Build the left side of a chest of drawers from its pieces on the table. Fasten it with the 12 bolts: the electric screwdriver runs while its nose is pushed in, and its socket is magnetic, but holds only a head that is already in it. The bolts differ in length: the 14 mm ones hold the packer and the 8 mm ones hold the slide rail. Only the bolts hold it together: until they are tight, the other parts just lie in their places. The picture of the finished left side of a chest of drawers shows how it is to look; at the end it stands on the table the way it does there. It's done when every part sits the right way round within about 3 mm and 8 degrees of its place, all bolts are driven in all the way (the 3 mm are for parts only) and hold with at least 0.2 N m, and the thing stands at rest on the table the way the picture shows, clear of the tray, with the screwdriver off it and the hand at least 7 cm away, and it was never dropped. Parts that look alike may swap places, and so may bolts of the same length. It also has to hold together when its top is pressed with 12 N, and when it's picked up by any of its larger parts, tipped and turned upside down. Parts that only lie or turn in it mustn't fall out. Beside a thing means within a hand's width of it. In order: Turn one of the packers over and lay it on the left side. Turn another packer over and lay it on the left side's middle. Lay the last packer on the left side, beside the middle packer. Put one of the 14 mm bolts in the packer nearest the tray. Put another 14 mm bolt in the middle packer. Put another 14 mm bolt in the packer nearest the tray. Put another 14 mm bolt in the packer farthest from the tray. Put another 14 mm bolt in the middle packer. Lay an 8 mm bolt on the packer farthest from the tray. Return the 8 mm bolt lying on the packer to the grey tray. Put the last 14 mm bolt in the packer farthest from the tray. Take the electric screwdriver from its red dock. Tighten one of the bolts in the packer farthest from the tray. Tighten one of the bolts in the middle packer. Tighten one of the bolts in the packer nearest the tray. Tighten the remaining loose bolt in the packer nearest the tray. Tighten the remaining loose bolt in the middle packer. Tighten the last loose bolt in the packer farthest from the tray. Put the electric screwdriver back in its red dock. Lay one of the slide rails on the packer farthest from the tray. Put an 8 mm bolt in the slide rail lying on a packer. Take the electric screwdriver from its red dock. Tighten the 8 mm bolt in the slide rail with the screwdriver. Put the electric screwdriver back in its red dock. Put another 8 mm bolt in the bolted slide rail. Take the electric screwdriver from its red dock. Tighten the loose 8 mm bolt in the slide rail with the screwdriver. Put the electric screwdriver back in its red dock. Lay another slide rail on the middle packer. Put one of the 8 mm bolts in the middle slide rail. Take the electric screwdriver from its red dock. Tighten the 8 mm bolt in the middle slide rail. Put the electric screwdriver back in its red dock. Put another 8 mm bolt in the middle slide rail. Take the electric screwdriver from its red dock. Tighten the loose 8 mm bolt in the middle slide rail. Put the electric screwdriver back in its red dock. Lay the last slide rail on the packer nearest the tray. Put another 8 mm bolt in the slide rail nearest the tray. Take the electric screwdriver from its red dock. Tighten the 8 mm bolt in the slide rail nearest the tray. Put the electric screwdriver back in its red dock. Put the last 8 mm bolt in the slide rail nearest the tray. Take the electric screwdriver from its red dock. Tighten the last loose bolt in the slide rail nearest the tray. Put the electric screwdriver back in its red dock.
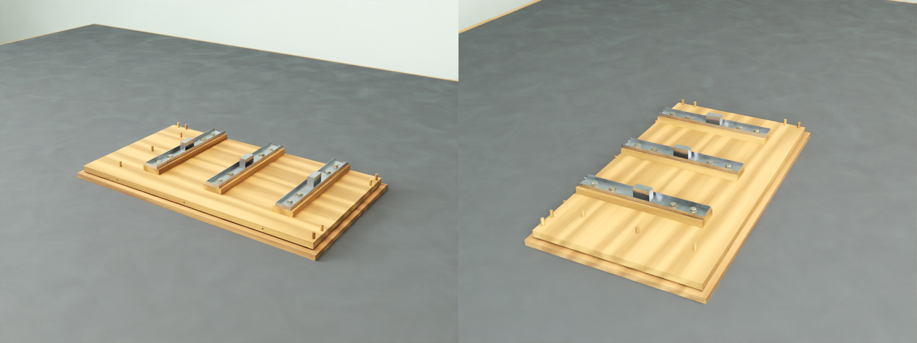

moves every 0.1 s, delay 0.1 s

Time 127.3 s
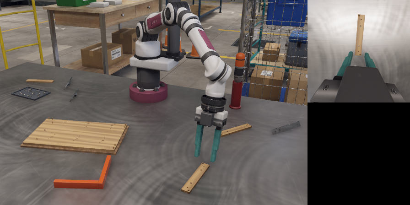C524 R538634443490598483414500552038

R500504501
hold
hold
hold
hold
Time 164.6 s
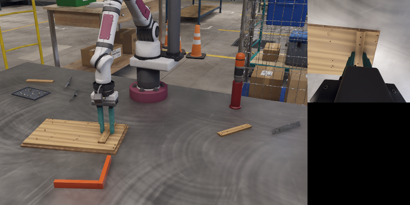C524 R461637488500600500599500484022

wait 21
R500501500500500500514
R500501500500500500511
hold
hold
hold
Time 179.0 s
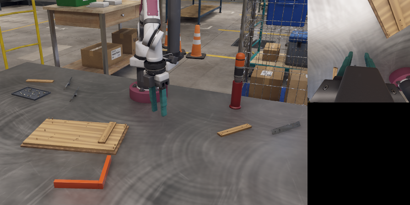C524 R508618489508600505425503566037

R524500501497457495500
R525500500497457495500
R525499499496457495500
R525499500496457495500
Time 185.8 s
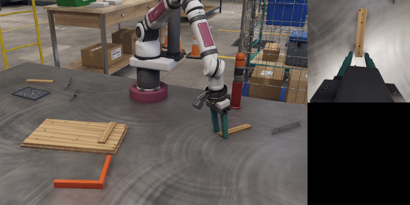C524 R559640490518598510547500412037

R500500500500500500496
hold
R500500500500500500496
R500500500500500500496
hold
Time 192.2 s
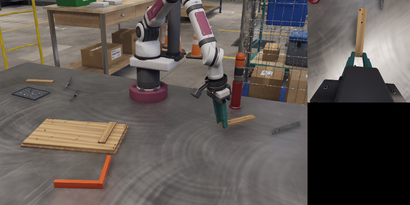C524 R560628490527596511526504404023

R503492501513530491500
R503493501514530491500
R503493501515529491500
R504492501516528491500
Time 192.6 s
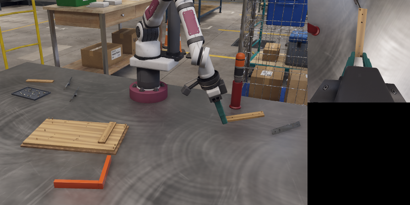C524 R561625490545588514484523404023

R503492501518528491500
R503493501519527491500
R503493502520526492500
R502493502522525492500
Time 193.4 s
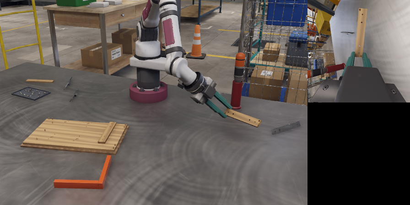C524 R564618491576563516443577471023

R503493502527519492500
R503493501528518492500
R503492501528517492500
R503492501529515492500
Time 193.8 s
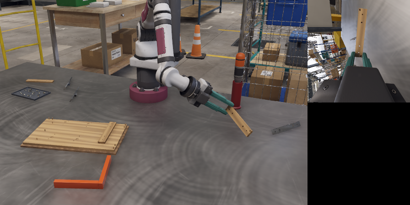C524 R565615492587546516451585520023

R503492502530514492500
R502492501530512492500
R502492502531511492500
R502492502532510492500
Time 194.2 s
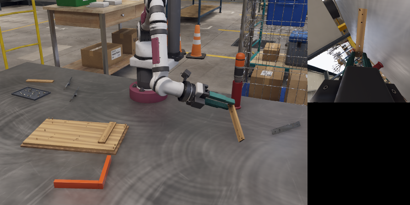C524 R566612492595528516468569565023

R503491503532508492500
R503491503532506492500
R503491503532505492500
R503492503531504492500
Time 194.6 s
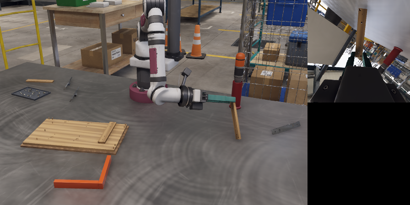C524 R567608493598512516481538591023

R503493504528502492500
R503495504522501494500
R503499505513500496500
R502502504506500498500
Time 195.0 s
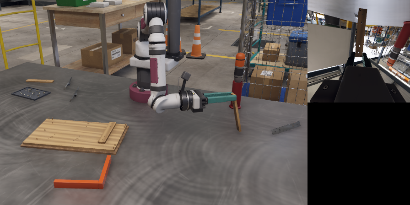C524 R568606495599496514486503599023

R501504502
R500504501
R500502500
hold
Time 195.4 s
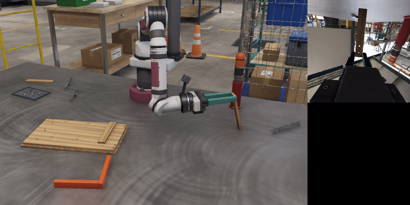C524 R569607496599495514486500599023

hold
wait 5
R494501499
R486503498
R480504498
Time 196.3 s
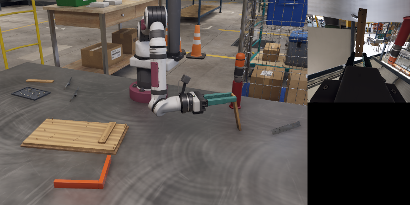C524 R566608495599495514486501599023

R478504498
R477505497500500502500
R477506497499500504500
R478507496498500509500
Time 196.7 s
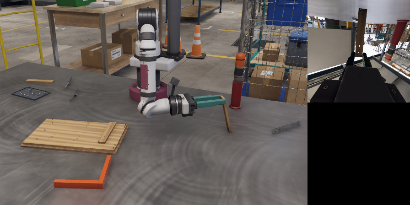C524 R556610494599497514486501599023

R478509496498499515500
R479511496498499518500
R480512497497500519500
R482513497497500519500
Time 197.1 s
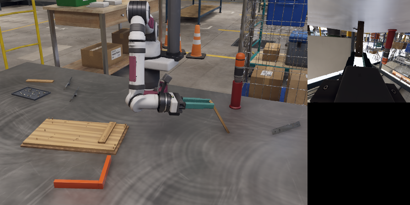C524 R547614493597522514486501599023

R484514497497500519500
R485515498497500519500
R485515498497500520500
R486515498497500520500
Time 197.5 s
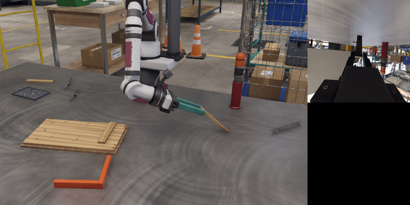C524 R541620492589545512486501599023

R487515498497500519500
R489515498497500519500
R489516498497500519500
R490516499497500519500
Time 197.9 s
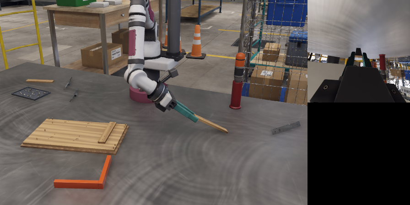C524 R534627491570570509486501599023

R492515499497500519500
R493515499497500520500
R494516500498500520500
R495515500498500519500
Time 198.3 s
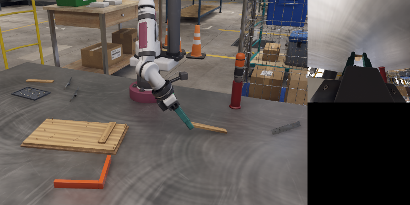C524 R532633491551586507486501599023

R495514500497500519500
R495512500497500519500
R497511500497500518500
R498507499498500512500
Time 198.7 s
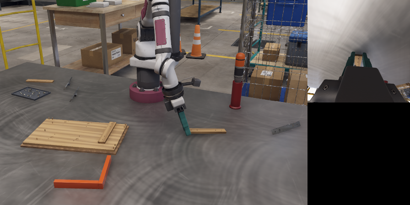C524 R529640491522598503485500599023

R500502500499500505500
R500500500
hold
hold
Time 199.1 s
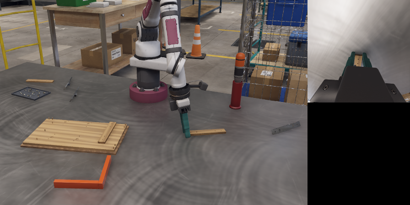C524 R529640490517598502485501599023

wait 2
R500500501500500500515
hold
R500500500
hold
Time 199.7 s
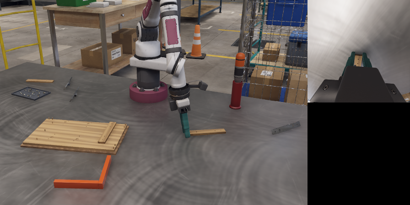C524 R529640490517598502485501599038

hold
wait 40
R500498500
R500491500
R503483501500500501500
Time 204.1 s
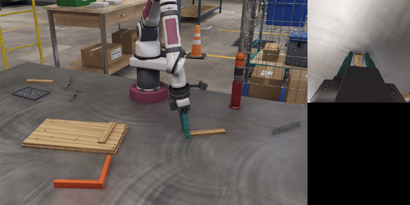C524 R529639491517598502485501599038

R512478502500500503500
R521477503499500507505
R530481504499500510500
R533490505499500511500
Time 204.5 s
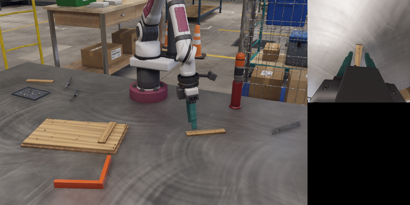C524 R539629492506600500485501599043

R528503505499500508500
R519512504499500503497
R509514502
R502511501
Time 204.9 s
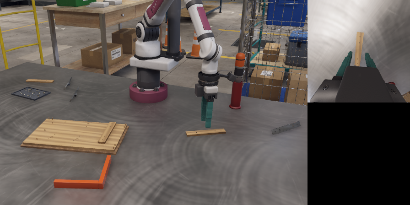C524 R546633493500600499485501599040

R500507500500500500500
R500505500
hold
hold
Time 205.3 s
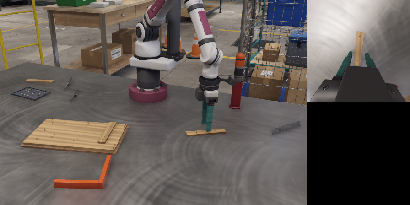C524 R546635493500600499485501599040

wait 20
R500501500
R499502500
R499505499
R499508499
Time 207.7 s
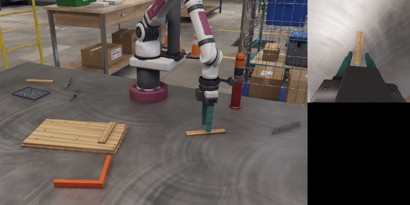C524 R546636493500600499485501599040

R500509500
R500507500
R500505499
R500504499
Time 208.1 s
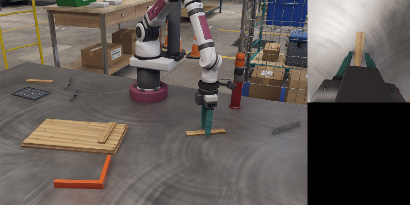C524 R546639493500600499485501599040

R501503500
hold
R500501500
R500501500500500500460
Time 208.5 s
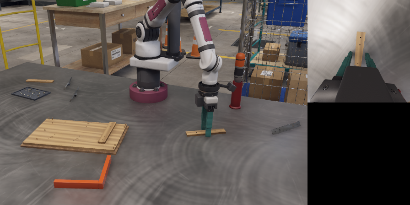C524 R546640493500600499485501599040

R500500500
hold
hold
hold
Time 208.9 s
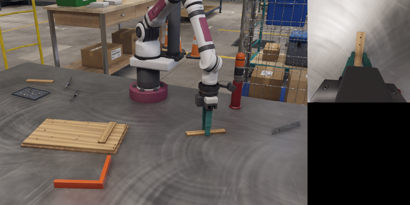C524 R546640493500600499485501599022

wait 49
R500496500
R501488500
R497479501500502500500
R488472501500507500500
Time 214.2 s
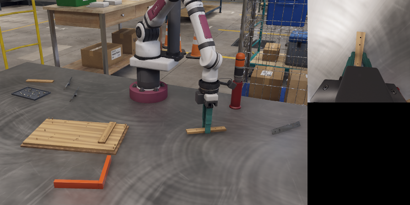C524 R546635493500600499486501599022

R476471501500512500500
R462476498501517501500
R452482498501521501500
R449486499501523501500
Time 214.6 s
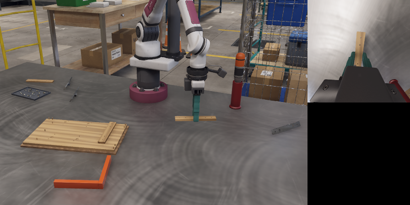C524 R531625493501600499510501600022

R449489501500525501500
R449493501500527502500
R448495501501527502500
R447496501501528501500
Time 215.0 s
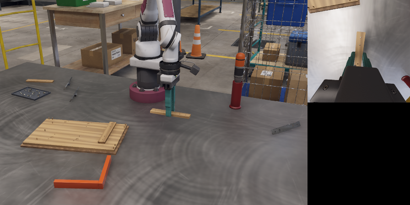C524 R506621493501600499551500586022

R446497501500529501500
R446497501500530502500
R446497501501530502500
R446498501501529502500
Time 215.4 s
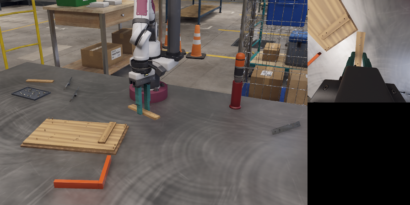C524 R486619494501600500580499560022

R447499501501528502500
R447500501500528502500
R447502500500527502500
R449505497500525502500
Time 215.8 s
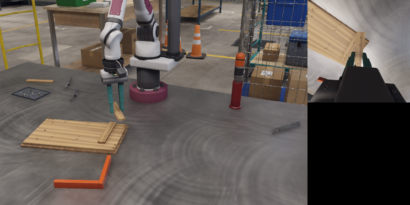C524 R461620494501600500598499519022

R450508496500524502500
R449513497500522501500
R456520499500518501500
R471527499500513502500
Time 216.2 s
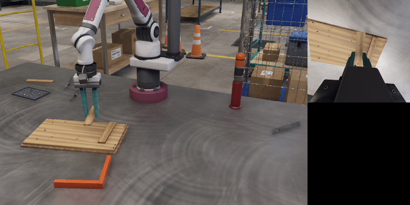C524 R444625493501600500600499492022

R485527499500508502500
R493520500
R497513500
R499508499
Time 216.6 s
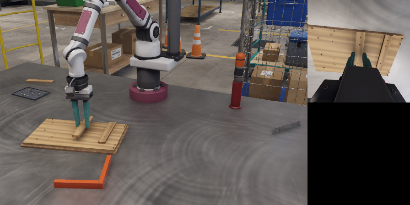C524 R439634493500600501599500485022

R500504499
hold
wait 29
R500501500
hold
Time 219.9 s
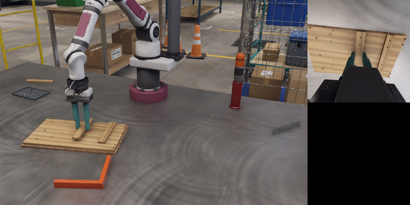C524 R439635492500600500599501485022

R500501499
R500502499
hold
R500501500
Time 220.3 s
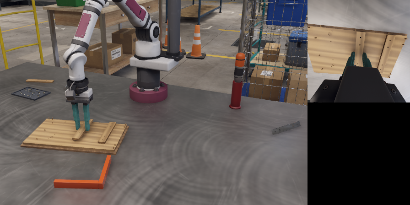C524 R439636492500600500599501485022

R499501500
R499502500
R499502500
hold
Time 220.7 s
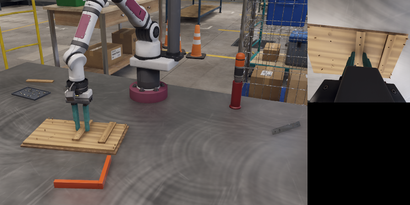C524 R439636492500600500599501485022

R500501501
R500501500
hold
R500501500
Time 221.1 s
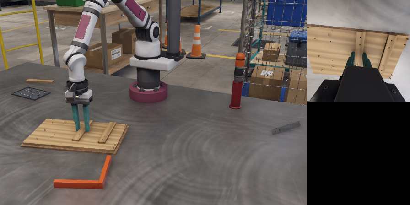C524 R439637492500600500599500485022

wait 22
R500500499500500500515
R500500499500500500511
hold
hold
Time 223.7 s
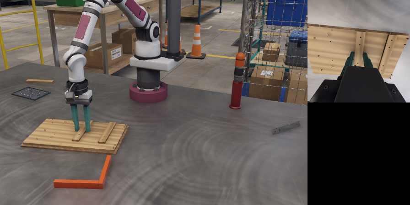C524 R439637492500600500599500485033

hold
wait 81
R500497500
R501489500
R499479504500501500506
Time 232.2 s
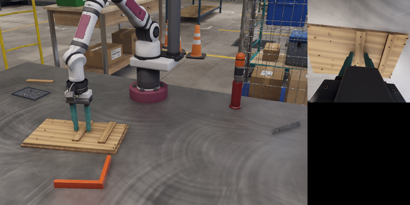C524 R439635492500600500599500485033

R494470512500504501500
R488467521500507501500
R482474532501509501500
R477482541501511500500
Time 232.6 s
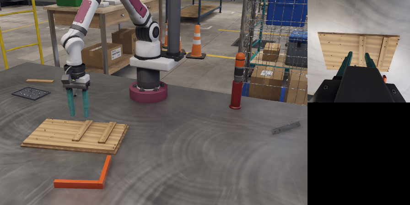C524 R435622501498600500597502476039

R474489545501512501500
R472494545501513501500
R471496545501514501500
R471497546501515502500
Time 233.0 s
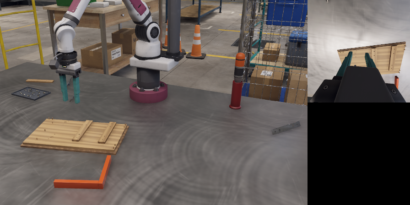C524 R421618522497600499589502455039

R471499547501516502500
R470500547501516502500
R470501547501517502500
R471501547501517502500
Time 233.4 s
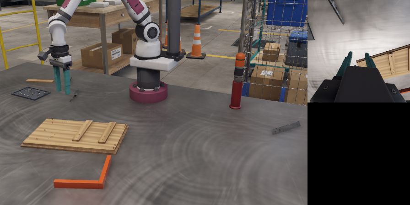C524 R409618542495600499576503435039

R471501547501517502500
R471500547501517503500
R471499547501517503500
R471499546501517502500
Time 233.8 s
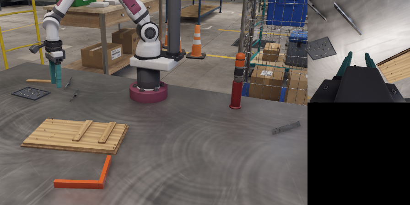C524 R398618559493600500560504420039

R471500545500518502500
R473501544500518503500
R473501546500517503500
R472499547500516502500
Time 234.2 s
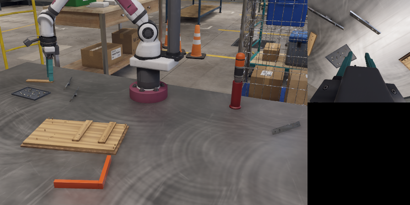C524 R385618581491600500535504406039

R471499548500516502500
R471499548500516502500
R472499547500516502500
R473501547500515503500
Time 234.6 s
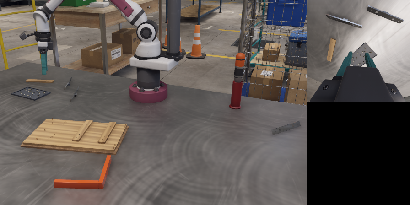C524 R375617598490599501515503401039

R472506547500514503500
R472511546499513502500
R472515544499512502500
R475520539500510502500
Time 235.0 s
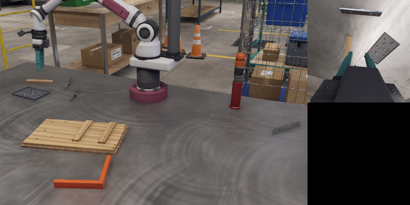C524 R362622620488599501494500400039

R482526528501508502500
R489528517501505502500
R494523508
R498516503500501501500
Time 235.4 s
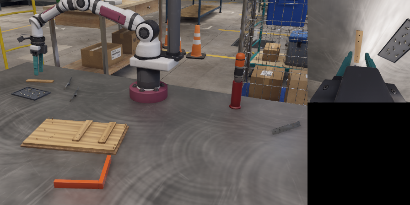C524 R358632626487599502488500401039

R499510501
R500505501
R500502500
hold
